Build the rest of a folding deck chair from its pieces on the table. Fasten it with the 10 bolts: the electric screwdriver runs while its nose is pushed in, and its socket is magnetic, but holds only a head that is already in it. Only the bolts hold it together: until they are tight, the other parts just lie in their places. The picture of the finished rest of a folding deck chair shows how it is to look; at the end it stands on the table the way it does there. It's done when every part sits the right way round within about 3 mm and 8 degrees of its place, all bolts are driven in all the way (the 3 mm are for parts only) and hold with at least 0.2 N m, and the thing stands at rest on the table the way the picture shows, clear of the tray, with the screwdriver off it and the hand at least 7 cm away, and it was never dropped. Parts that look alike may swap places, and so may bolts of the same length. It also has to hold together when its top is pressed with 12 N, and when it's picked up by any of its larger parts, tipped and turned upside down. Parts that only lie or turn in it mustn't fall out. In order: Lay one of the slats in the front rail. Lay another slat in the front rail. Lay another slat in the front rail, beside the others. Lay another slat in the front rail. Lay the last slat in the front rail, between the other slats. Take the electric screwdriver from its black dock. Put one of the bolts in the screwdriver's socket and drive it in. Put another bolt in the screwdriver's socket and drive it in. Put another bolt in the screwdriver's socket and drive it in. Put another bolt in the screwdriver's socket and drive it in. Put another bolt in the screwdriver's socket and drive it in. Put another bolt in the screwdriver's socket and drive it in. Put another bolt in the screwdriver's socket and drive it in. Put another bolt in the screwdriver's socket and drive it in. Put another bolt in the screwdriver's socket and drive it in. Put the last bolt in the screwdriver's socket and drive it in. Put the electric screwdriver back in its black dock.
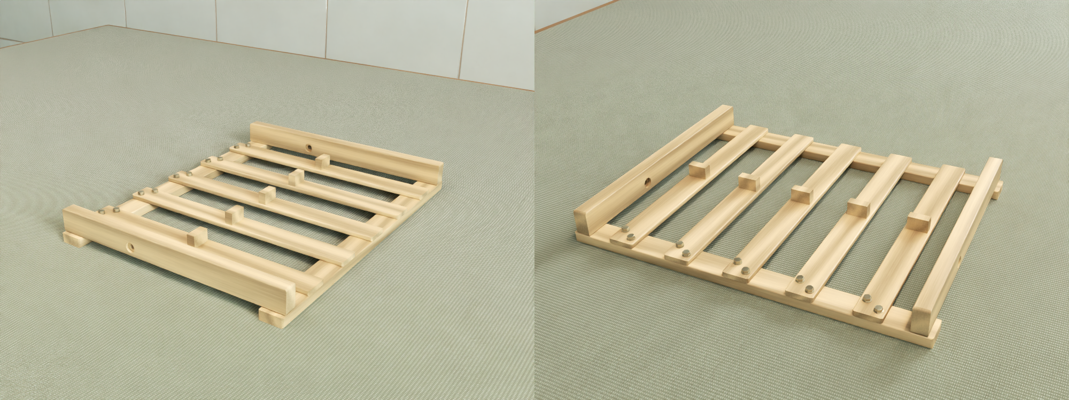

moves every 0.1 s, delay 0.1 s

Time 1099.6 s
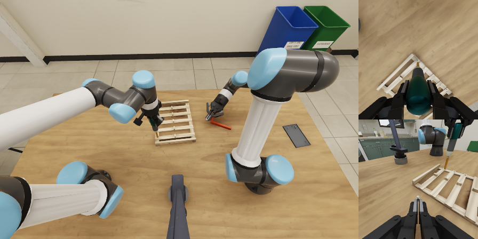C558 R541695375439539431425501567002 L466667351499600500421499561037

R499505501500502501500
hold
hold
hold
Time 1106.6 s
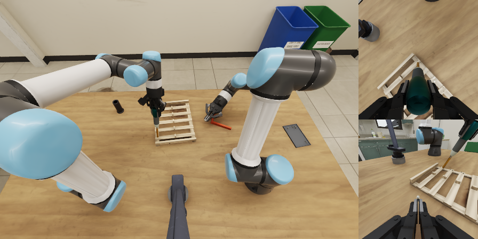C558 R540698375437539432427500568002 L467669366497593464420520557037

L504483502500501499500
L510479502500502499500
L519479502501503500500
L529483502503505500500
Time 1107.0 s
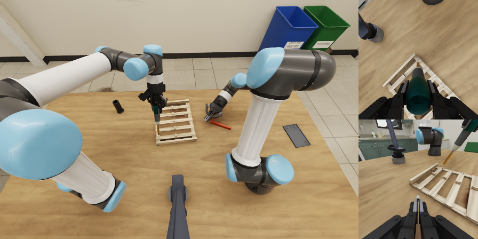C558 R540698375437539432427500568002 L470661367497593464421520559037

L538488502505507499500
L546488504506509498500
L550488505507510498500
L549489504507510498500
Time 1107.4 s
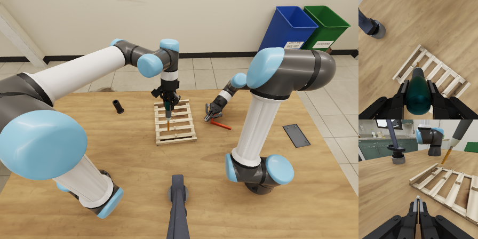C558 R540698375437539432427500568002 L488656369494596472429515569037

L547490503507510498500
L546489502507509497500
L545489501506509497500
L545488501506510497500
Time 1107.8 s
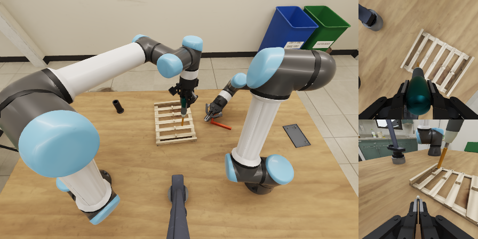C558 R540698375437539432427500568002 L508651370493598483440509580037

L542490502507509497500
L541491503507509496500
L540492502506509496500
L535492502505507497500
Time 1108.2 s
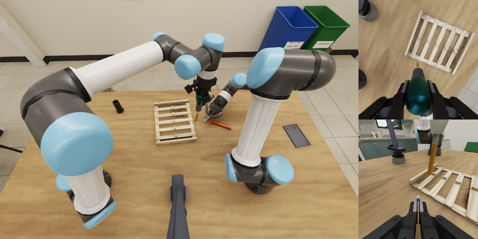C558 R540698375437539432427500568002 L527647371496600494453503588037

L528494502504506497500
L521500503503505497500
L514505503502503498500
L506509501
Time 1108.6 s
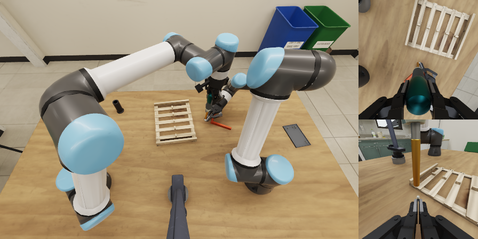C558 R540698375437539432427500568002 L538646372499600500460500592037

L501509499
hold
L500500500
hold
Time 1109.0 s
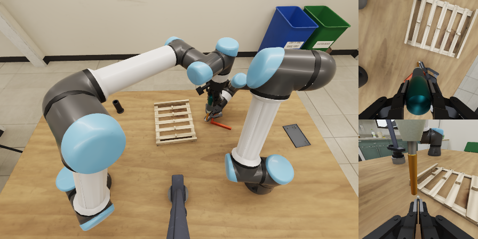C558 R540698375437539432427500568002 L539649372500600500461500592037

hold
hold
hold
hold
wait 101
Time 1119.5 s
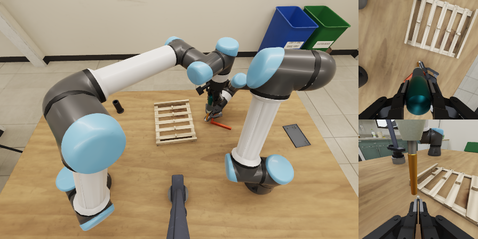C558 R540698375437539432427500568002 L539649372500600500461500592037

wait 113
L499499501
L498500503500499500500
L497501504
L497501503500499500500
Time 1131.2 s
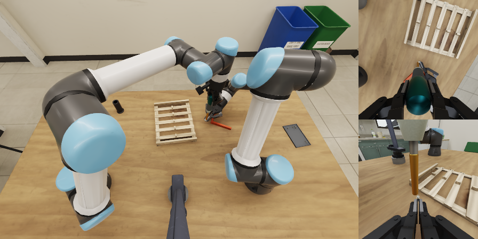C558 R540698375437539432427500568002 L539650372500600500460500592037

R500499501 L498501502
L499501501
L500502500
hold
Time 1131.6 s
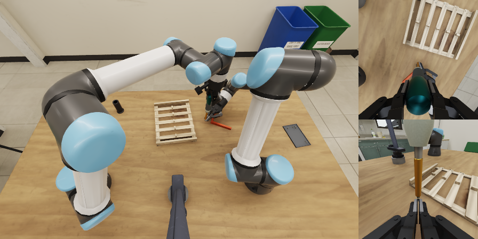C558 R540697375437539432427500568002 L538651373500600500459500591037

hold
hold
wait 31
L500498500
L500497500
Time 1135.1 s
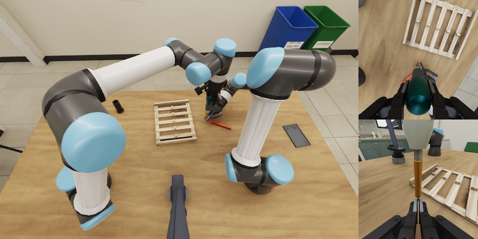C558 R540697375437539432427500568002 L538651373500600500459500591037

hold
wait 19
L500500500
L500501500
L500501500
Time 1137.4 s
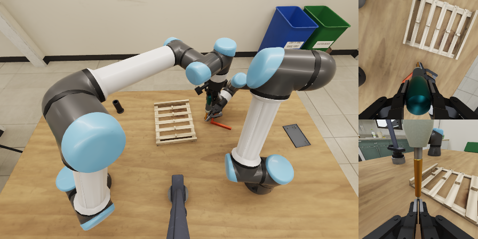C558 R540697375437539432427500568002 L538651373500600500459500591037

L500501500
hold
L500501500
L500501500
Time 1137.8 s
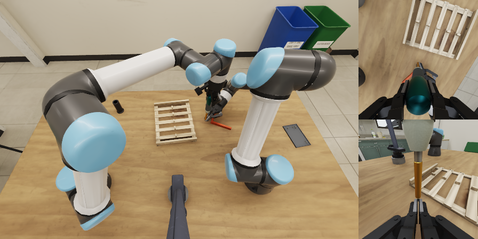C558 R540697375437539432427500568002 L538652373500600500459500591037

hold
L500500500
L500500500
L500501500
L500502500
hold
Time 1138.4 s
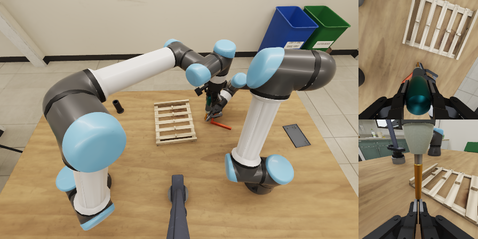C558 R540697375437539432427500568002 L538652373500600500459500591037

hold
hold
hold
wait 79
R500499500500500500514
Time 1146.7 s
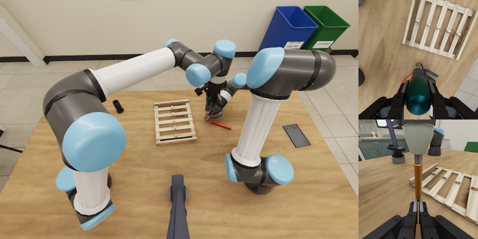C558 R540698375437539432427500568002 L538653373499600500459500591037

R500500500500500500505
R500500500
hold
hold
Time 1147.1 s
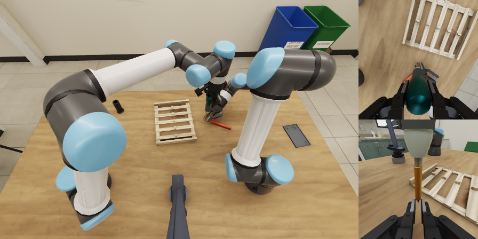C558 R540697375437539432427500568012 L538653373499600500459500591037

R502498503 L500494500
R506495508 L500487500
R511493510500499500500 L497484499500499500500
R514494508501498499503 L491488496500498500500
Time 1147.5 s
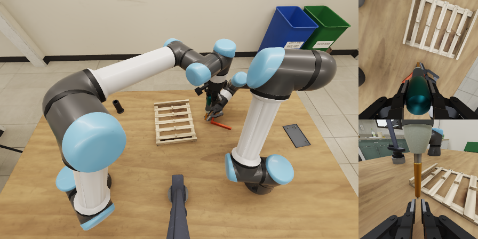C558 R541696377437539433427500568011 L538651373500600500459500591037

R520496503503496498503 L480493493500496500500
R526498496504493496503 L471498491500494500500
R534500492507490494495 L462501487500493500500
R542501490509487493500 L457502483500492501500
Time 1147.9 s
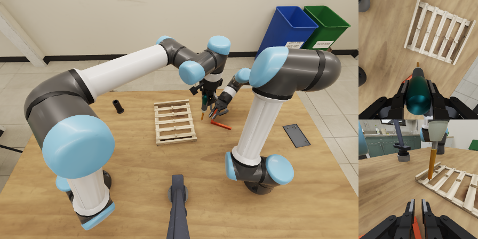C558 R550694378443543431423500564014 L530648370500600500454500589037

R548502489511485492500 L454502483500491501500
R550502488512484492500 L452502485500491501500
R550501487513484493500 L453502486500491501500
R550500487513484493500 L454502487499491501500
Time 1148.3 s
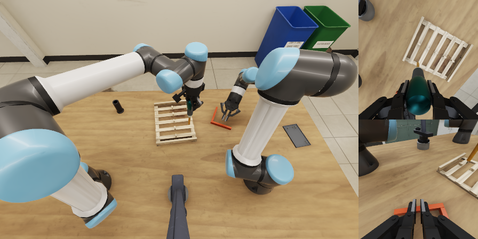C558 R572695373464561429411499545008 L508649363500600500442500581037

R551499487513484494500 L454502487499491501500
R551499487514484494500 L455502487500491501500
R550499488514483495500 L457501487500491501500
R551499488514483496500 L457499486500491501500
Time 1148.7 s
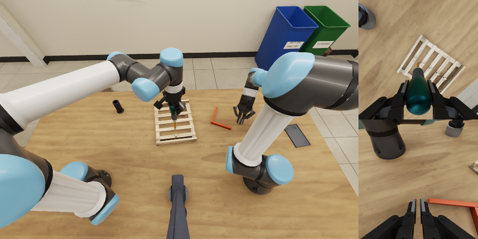C558 R594695367484577438403499524008 L488651357500600500431500572037

R550500489514484497500 L460499486500492501500
R550501488515484497500 L463500487500493501500
R549501489514484498500 L471504490499495501500
R551500489515483499500 L477509493500496501500
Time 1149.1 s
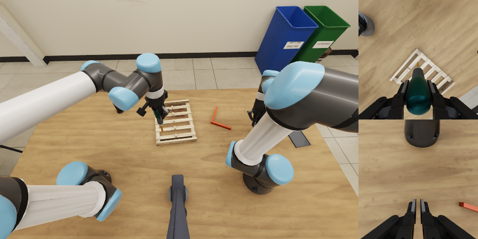C558 R613695363497587451400498504008 L473651351500600500424500565037

R552499489515484499500 L485512496500497501500
R553499487515484500500 L493513497
R552500487514484501500 L498509499
R550500487513484502500
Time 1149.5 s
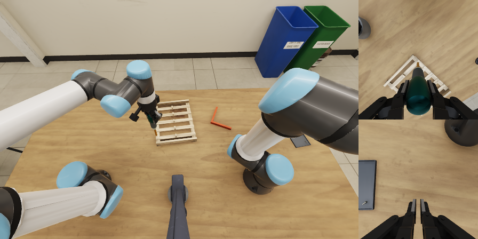C558 R636695358504596471402498480008 L466657349500600499421500561037

R549499488513484503500 L500499500
R550498489514484504500
R550497490513485504500
R550497489512485505500
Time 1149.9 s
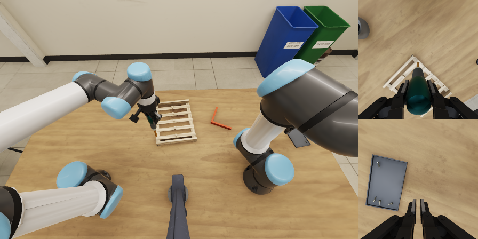C558 R657695353502600492409498458008 L465658349499600499421500561037

R548498488512485506500
R546499488511486507500
R538505490509488506500
R530513493507491505500
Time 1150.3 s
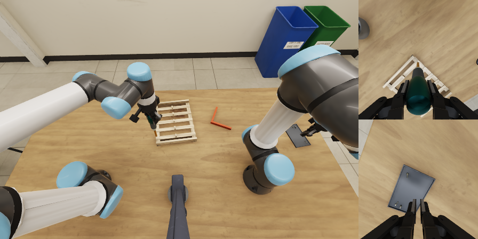C558 R680694348490599511422499437008 L465658349499600499421500561037

R517517496504495503500
R507516499
R501511500501499499500
hold
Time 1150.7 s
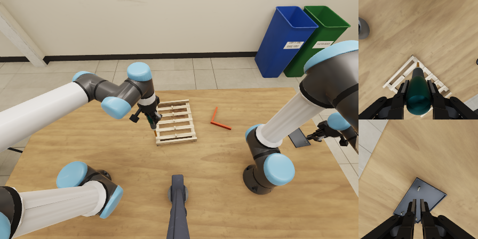C558 R687700346485598515427499432008 L466658349499600499421500561037

R500500500
hold
hold
hold
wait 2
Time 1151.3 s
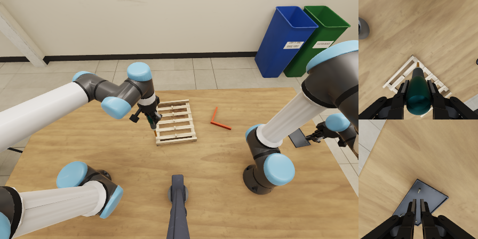C558 R686701346485598515427500431008 L465658349499600499421500561037

hold
hold
hold
hold
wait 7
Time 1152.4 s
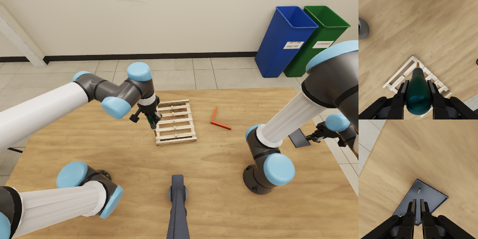C558 R686701346485598515427500432008 L465658349499600499421500561037

hold
hold
hold
hold
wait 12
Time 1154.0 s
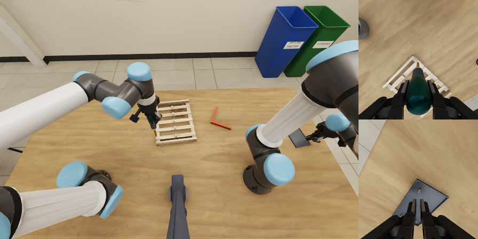C558 R686701346485598515427500432008 L465658349499600499421500561037

hold
hold
hold
hold
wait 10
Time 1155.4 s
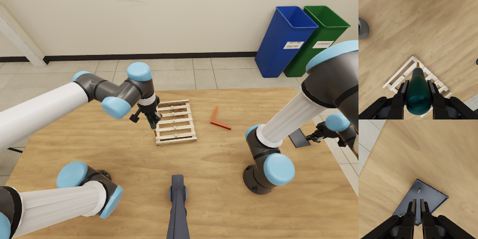C558 R686701346485598515427500432008 L465658349499600499421500561037

hold
hold
hold
hold
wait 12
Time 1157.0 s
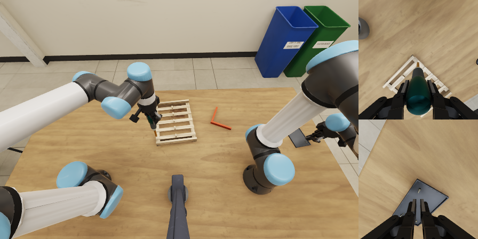C558 R686701346485598515427500432008 L465658349499600499421500561037

hold
hold
hold
hold
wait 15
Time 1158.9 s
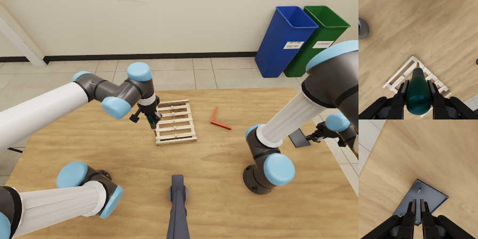C558 R686701346485598515427500432008 L465658349499600499421500561037

hold
hold
hold
hold
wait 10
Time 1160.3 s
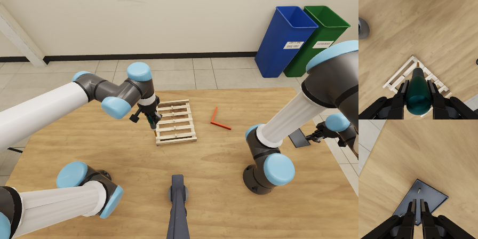C558 R686701346485598515427500432008 L465658349499600499421500561037

hold
hold
hold
hold
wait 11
